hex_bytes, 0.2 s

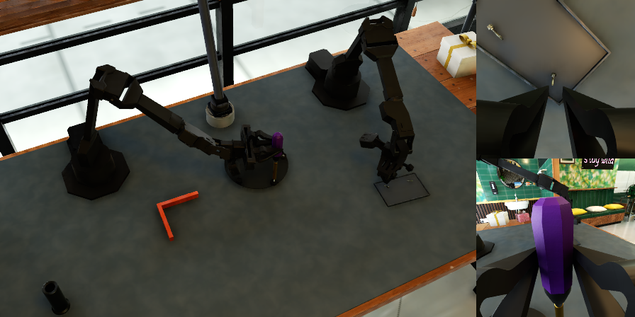R 115 1124 1014, 99 13 9, 9 -1 -100, 30. L 463 1268 1008, -2 100 -1, -59 -2 -81, 15. Camera 1310, 0 76 65, 100 0 0

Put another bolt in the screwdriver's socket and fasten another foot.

7D07E38057FB7F9805B438227D18998448238A6C74
